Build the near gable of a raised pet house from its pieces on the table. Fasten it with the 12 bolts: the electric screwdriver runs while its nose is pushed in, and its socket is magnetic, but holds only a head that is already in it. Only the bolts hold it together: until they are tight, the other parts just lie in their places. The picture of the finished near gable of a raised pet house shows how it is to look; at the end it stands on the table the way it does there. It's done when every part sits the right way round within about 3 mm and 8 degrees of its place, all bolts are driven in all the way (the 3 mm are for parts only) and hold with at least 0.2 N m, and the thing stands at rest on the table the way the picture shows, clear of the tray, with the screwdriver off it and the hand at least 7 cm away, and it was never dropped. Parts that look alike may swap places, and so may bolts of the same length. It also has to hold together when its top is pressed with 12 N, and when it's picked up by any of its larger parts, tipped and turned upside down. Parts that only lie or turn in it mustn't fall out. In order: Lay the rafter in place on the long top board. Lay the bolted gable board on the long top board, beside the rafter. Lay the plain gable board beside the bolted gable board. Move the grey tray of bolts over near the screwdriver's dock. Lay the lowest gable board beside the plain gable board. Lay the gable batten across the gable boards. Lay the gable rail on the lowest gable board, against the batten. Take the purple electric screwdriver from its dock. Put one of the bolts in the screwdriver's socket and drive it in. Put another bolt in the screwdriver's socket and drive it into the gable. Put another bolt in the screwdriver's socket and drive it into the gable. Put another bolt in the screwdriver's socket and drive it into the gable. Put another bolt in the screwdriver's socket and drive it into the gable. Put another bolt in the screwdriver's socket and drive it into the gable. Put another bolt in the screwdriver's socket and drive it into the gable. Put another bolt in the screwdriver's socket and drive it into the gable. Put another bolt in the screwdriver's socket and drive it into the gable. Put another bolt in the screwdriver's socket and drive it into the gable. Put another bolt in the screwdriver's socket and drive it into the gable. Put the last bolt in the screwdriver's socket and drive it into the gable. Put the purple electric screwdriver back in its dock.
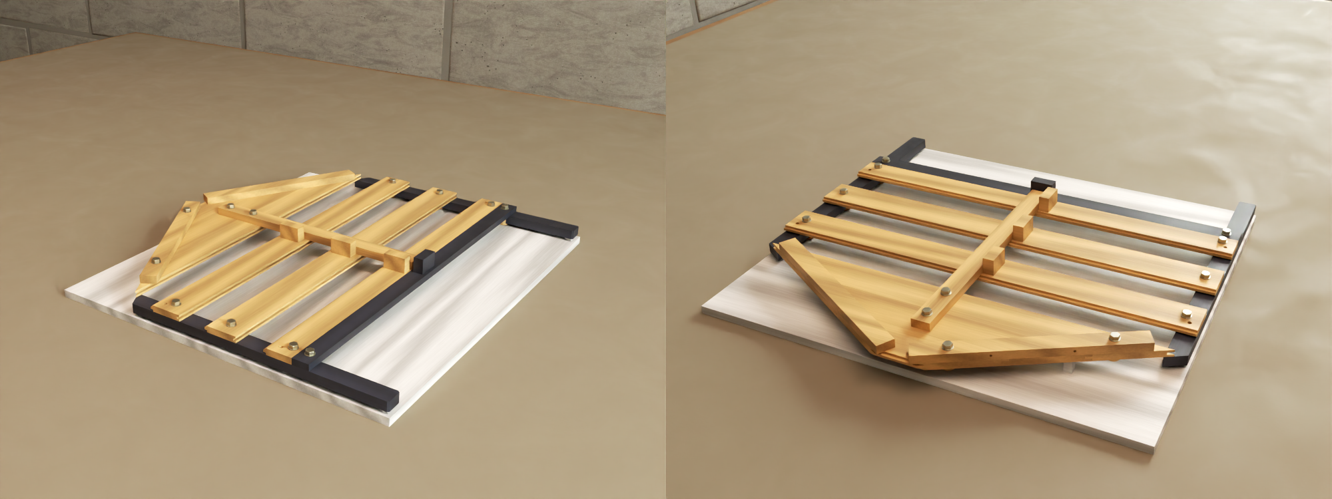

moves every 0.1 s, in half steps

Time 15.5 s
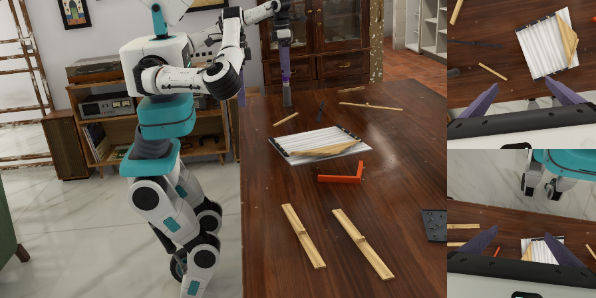C522 R501598596500600500502500600128e489563529 L549599684500600500497500400128e501551738

hold
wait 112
R501502496500504500460
R501506486500520500460e479482478
R501514470500538500460e458468460
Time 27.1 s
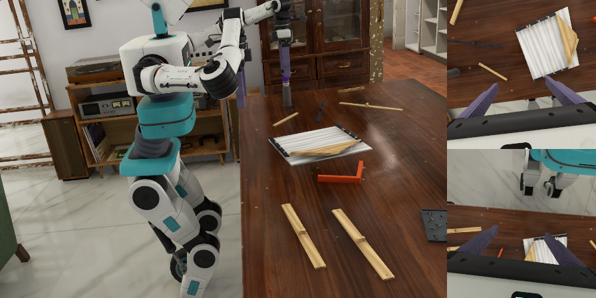C522 R502598594500600499512500599128e488562527 L549598684500600500497500400128e501550738

R501520454500556500500e439464448
R504522444500568500460e429468448
R507522441500572500460
R502526440500574500460e440506459
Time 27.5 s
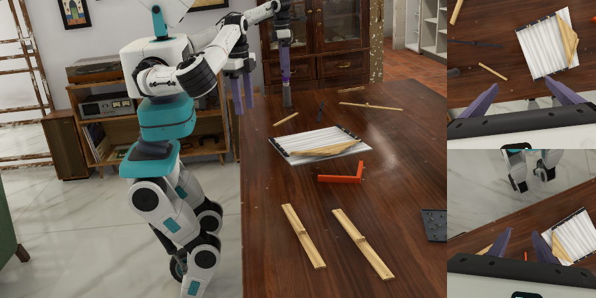C522 R503604581500600499560501580047e474556517 L549598684500600500498500400128e501551738

R501526439500574500474
R502526437500574500500
R502526437500574500500
R504524438498574499500
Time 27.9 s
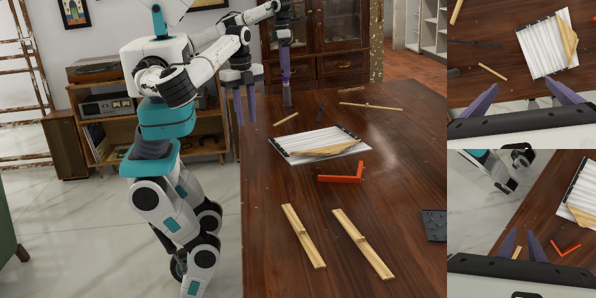C522 R503610568500600500594500535031e461559509 L549599684500600500497500400128e501551738

R502522440498572499500
R502522440500572500500
R501522439500574500500
R501522439497574500500
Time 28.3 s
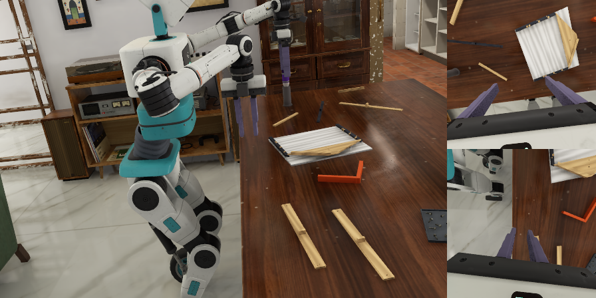C522 R504615554500600500598500479031e450563505 L549599684500600500497500400128e501551738

R498524436497574500500
R495526434500574500500
R491526431500572500500
R488526429498572499500
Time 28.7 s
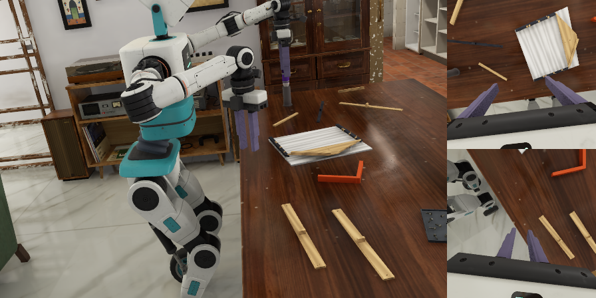C522 R503620539499600500572501430031e439565503 L549598684500600500497500400128e501551738

R487526425498574499500
R485526421500574500500
R481528422500574500500
R475530423498574499500
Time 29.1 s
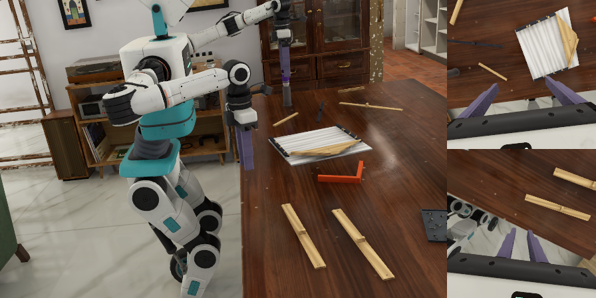C522 R499626522499600501523501403031e427565503 L549599684500600500497500400128e501551738

R473530419498572499500
R470530414499572502500
R468528412499574502500e462504505
R467528411498574499500
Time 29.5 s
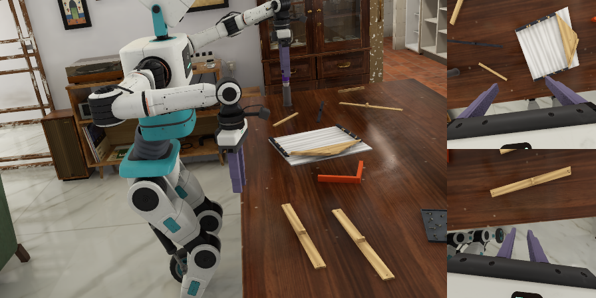C522 R492633503499600501467500406031e418565504 L549599684500600500498500400128e501551738

R465530410498572499500
R464532408500572500500
R465532410500574500500e486502504
R464530411497574500500 Le500494503
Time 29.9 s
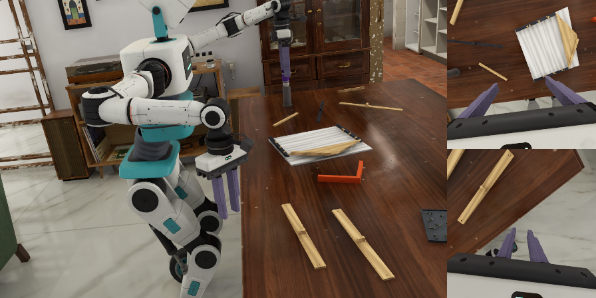C522 R484640483500600501421501438031e413565505 L549599684500600500498500400128e501552738

R467528411497572500500e500504500
R465528410497572500500 Le500494503
R464532411499574502500e513512497
R465528410498572499500 Le502494501
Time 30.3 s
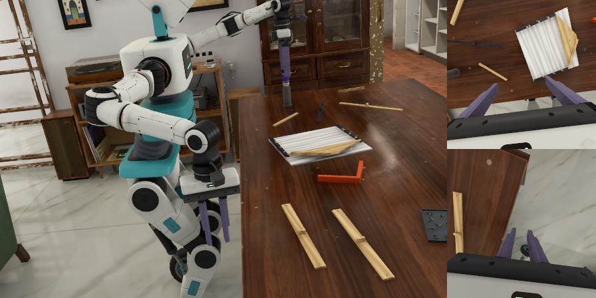C522 R476647463499600501400500490031e415564505 L549599684500600500498500400128e501551738

R465530413498570499500e528512494
R469526418497566500500 Le500494503
R475524436499552502500e535512495
R486512457497534500500
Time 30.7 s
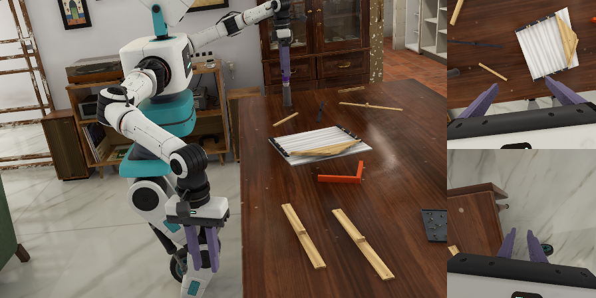C522 R469652447500600501406500534031e422565504 L549599684500600500498500400128e501551738

R492508481
hold
R500500500500500500500
R500500500
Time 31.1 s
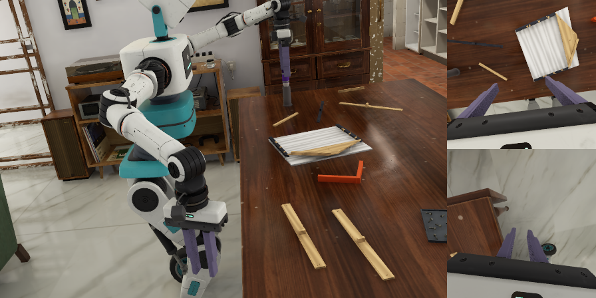C522 R469652446500600501407500538031e424567503 L549598684500600500498500400128e501552738

hold
hold
R504500501 L499500502 B500500504
R513500503500498500500 L498500509500498500500 B500500510
R526500509500496500500 L495500519500496500500 B500500518
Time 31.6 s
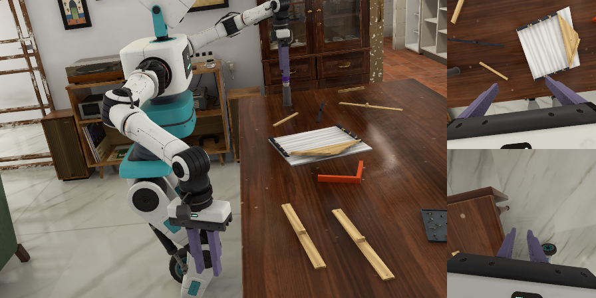C522 R473652447500600501407500536031e426567503 L548598686500600500499500400128e499552739

R537500512499494502500 L491500526500494500500 B500500525
R543500514499494502500 L490500528500494500500 B500500532
R543500514500494500500 L489500527500494500500 B500500538
R540500514500494500500 L487500526500494500500 B500500545
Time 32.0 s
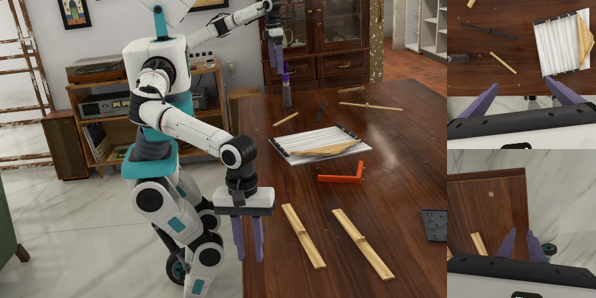C522 R499652456500600500403500523031e445568505 L541598704500600501513500401128e486552751

R536500516500494500500 L485500524500494500500 B500500551
R535498518500494500500 L485500524499494502500 B500500556
R533500519500494500500 L485500521499494502500 B500500561
R530500520498496499500 L486500520 B500500567
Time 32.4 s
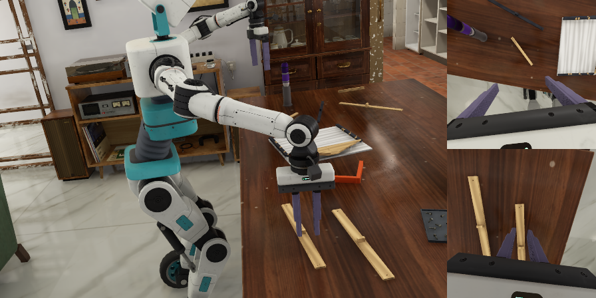C522 R537652477500600501400500501031e473569513 L525598728500600500534500406128e462553764

R526500519498496499500 L486500517500496500500 B500500571
R522500518500496500500 L486500514500496500500 B500500574
R519500518500496500500 L488500511500496500500 B500500577
R516500515500496500500 L490500510502496501500 B500500579
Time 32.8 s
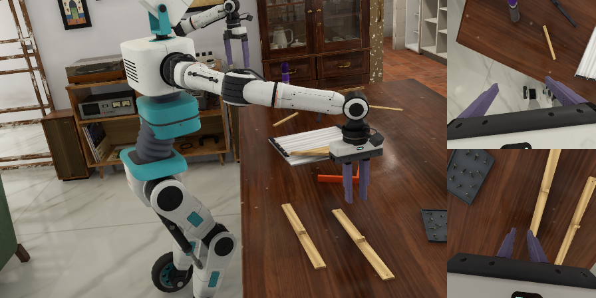C522 R575652512500600500403500476031e503569530 L499599752500600500557500418128e430554772

R511498514 L489500507 B500500581
R508500512498498499500 L492500504500498500500 B500500583
R505500509 L493500502 B500500583
L496500502 B500500583
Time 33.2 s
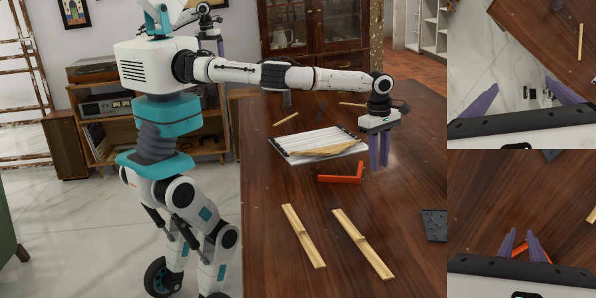C522 R604652559500600500413500451031e530570556 L467599769500600500577500436128e395554771

B500500582
R500500497 B500500580
R498500493 L504500498 B500500578
R499500489 L508500499500502500500 B500500576
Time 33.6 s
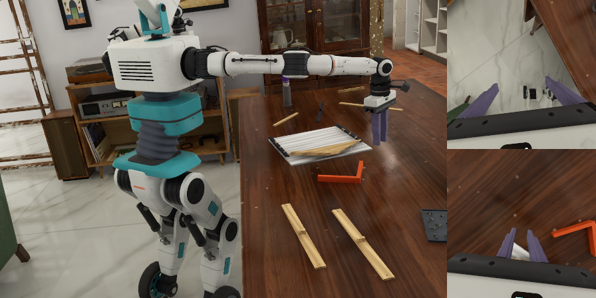C522 R618652606500600500428500431031e547570585 L434599776500600500590500457128e364554760

R499500486500502500500 L510500500 B500500572
R497500482500504500500 L511500499500502500500 B500500568
R498500477 L514500499500504500500 B500500564
R500500474502504501500 L518498500 B500500559
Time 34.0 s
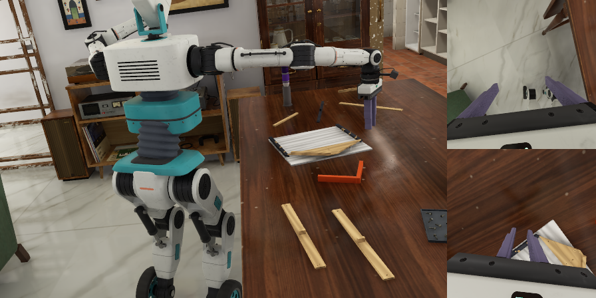C522 R621652644500600499443499418031e556569611 L408599776500600500597500475128e342554747

R500500472502504501500 L520498501502504501500 B500500553
R501502467501504498500 L522500502500506503500 B500500548
R503500464501506498500 L523500503500506500500 B500500542
R505500463500506500500 L525500505500504500500 B500500535
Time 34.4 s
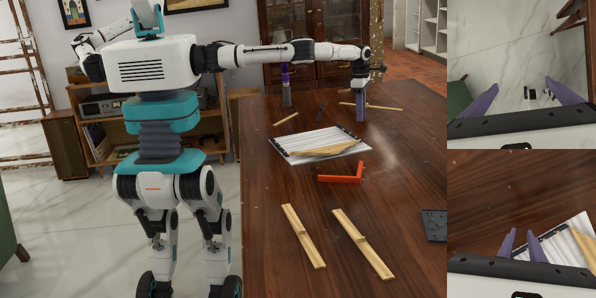C522 R620652668500600500452500412031e558568627 L392599774500600500599500486128e331553736

R504500460500506500500 L526500506500504500500 B500500528
R506502458500506500500 L529500506500506500500 B500500521
R507500457500506500500 L529500506500508500500 B500500514
R507500457500506500500 L531500507500506500500 B500500506
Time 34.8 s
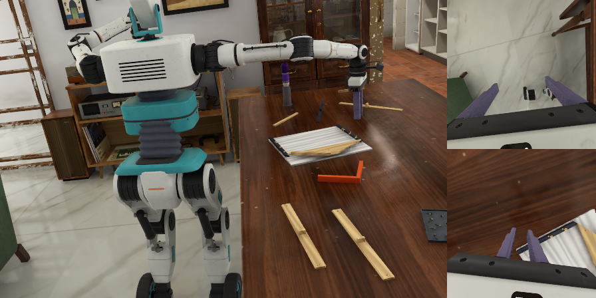C522 R619652672500600500454500411031e558567631 L389599773500600500599500488128e330553732

R506500458500506500500 L529500506500506500500 B504500501
R505500463500506500500 L525500505500506500500 B512500500
R503500477 L516500505 B522500500
R501500493 B533500500
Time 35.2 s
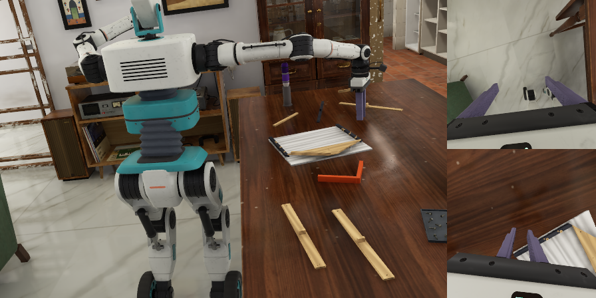C522 R621652670500600500451500413031e558566632 L395598779500600500599500485128e335552739

R500500497 L503502503 B543500500
B551500500
B556500499
B561500499
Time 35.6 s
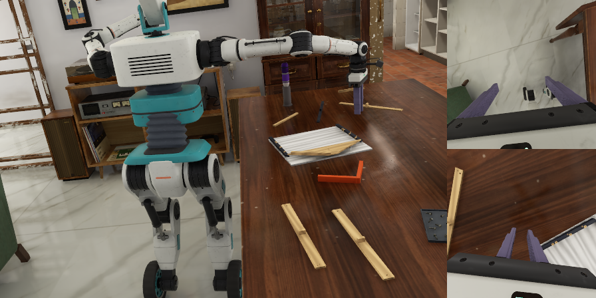C522 R624652690500600500451500413031e561566653 L399598800500600500599500485128e339552760

R501502498 L502500501 B565500500
R502502501 L500500503 B566500500
R500500503 L499502502 B566500499
R500498497 B563500499
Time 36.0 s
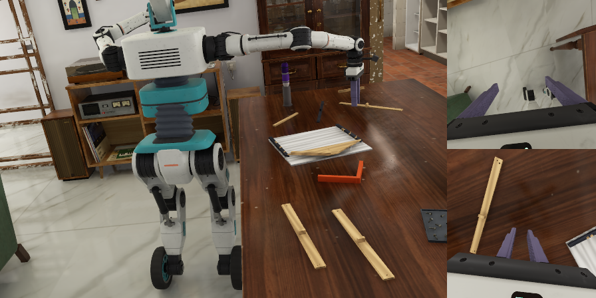C522 R629652719500600500451500413031e566566682 L403599829500600500599500485128e344552789

R498500499 B559500500
B554500500
R500500500 B547500500
B539500499
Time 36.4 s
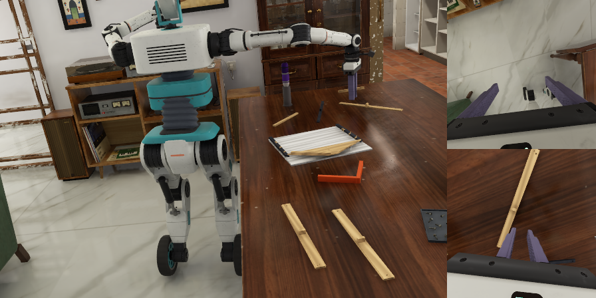C522 R632652743500600500451500413031e569566705 L407599854500600500599500485128e347552813

B529500500
B519500500
B509500500
R499498504 L495498496 B502500508
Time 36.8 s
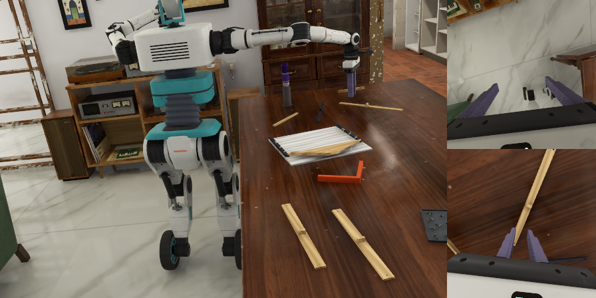C522 R634652752500600500451500413031e571566714 L409599863500600500599500485128e349552822

R497500529500496500500 L479498494502496501500 B499500524
R490500566500490500500 L455498492500490500500 B499500540
R483498581500488500500 L446502490500488497500 B500500547
R486498558500492500500 L462502490 B501500542
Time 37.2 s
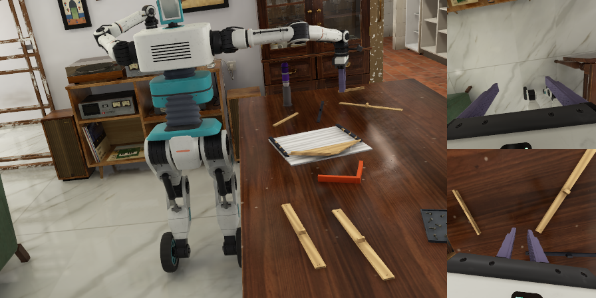C522 R627652783500600500465500406031e572567735 L387599857500600500600500501128e333553809

R499500507500498500500 L495500496500500500500 B501500526
R517502454500506500500 L531498510499506502500e527488514
R525502425500512500500 L550498518499510502500
R521502432500510500500 L546498517500510503500
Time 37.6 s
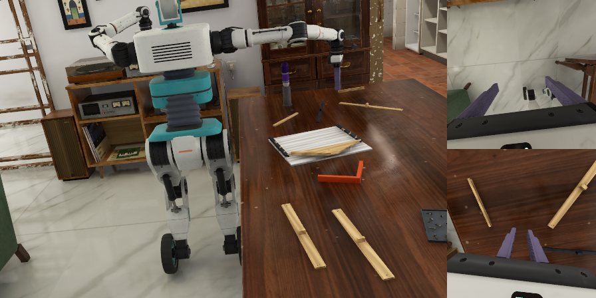C522 R627652786500600499466499406031e572567738 L386598856500600500600500502128e333552806

R509500464 L525502510
R503498487500502500500 L507502503500502500500
hold
R500500497
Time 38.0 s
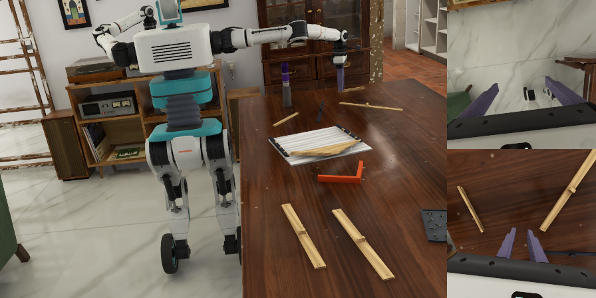C522 R628652781500600500464500407031e571566735 L389599857499600500600501499128e336551808

hold
hold
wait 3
R501500498
R507508485500502500500
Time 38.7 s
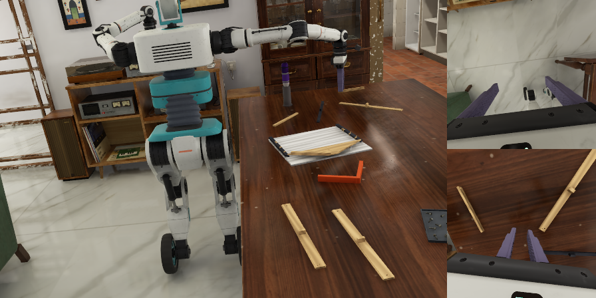C522 R628652781500600500464500407031e571566735 L389599857499600500600501499128e336552808

R514516470500504500500
R518520465
R516520471500502500500
R508512484
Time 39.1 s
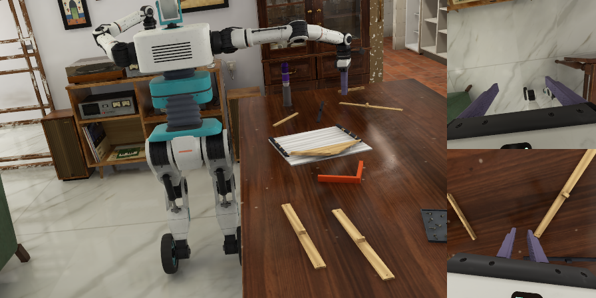C522 R631656774500600500462500408031e571566735 L389599857499600500600501499128e336552808

hold
hold
R500500500
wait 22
R500500500500502500493
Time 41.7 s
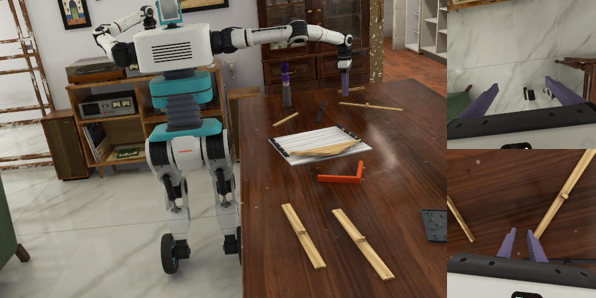C522 R632657773500600500462499408031e571566735 L389599857499600500600501499128e336552808

R503496513498496496500
R504490529498488490500
R508482550495480483500
R511476568493474477500
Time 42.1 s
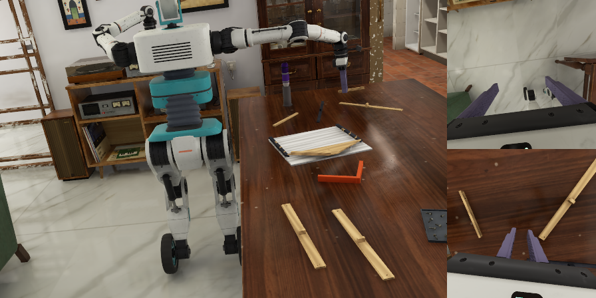C522 R633654781509600497472500404031e571566736 L389599857499600500600501499128e336552808

R514474584493468471500
R516472591494466469500
R518470592497466469500
R517470594500466469500
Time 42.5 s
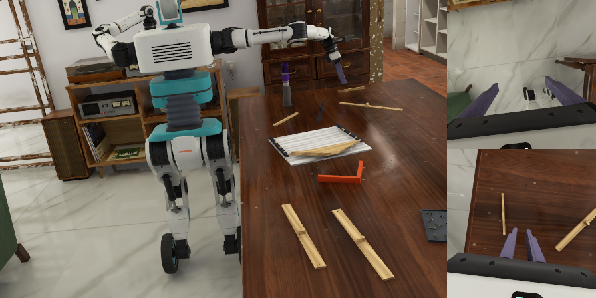C522 R637647801532595499497500400024e572568741 L389599857499600500600501499128e336552808

R513478585501470473500
R510490567502478478500
R506508541501486486500
R503522518501492493500
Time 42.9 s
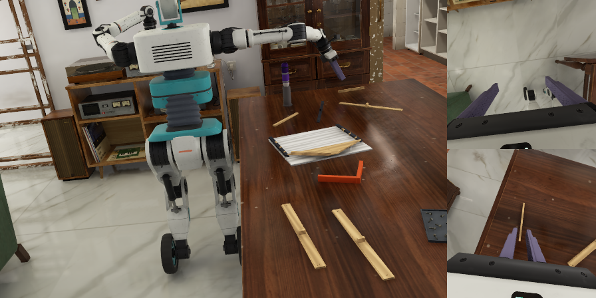C522 R638647814545589505512500401024e571569746 L389599857499600500600501499128e336552808

R502522504
hold
hold
hold
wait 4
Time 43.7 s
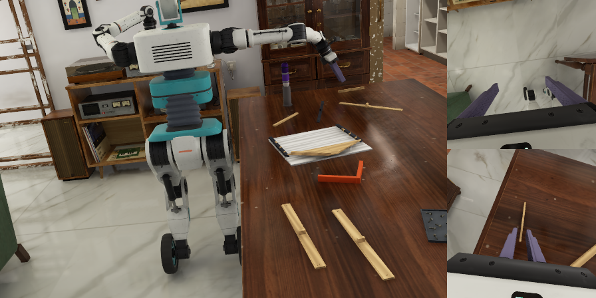C522 R639649814545589506513500401024e571570747 L389599857499600500600501499128e336552808

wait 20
R500500497
R501500496
R501500496
hold
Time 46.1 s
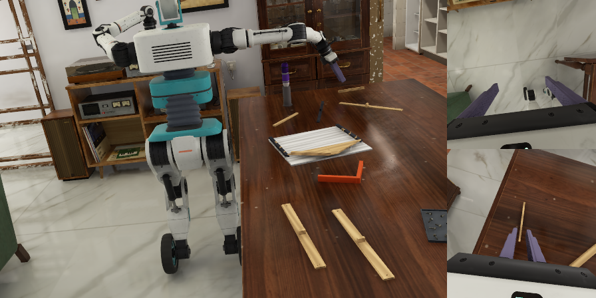C522 R639649813545589506513500401024e571570746 L389599857499600500600501499128e336552808

hold
hold
hold
hold
hold
hold
hold
hold
hold
hold
hold
hold
hold
hold
hold
hold
hold
hold
hold
hold
hold
hold
hold
hold
hold
hold
R499500502
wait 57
R497500500
R496500499
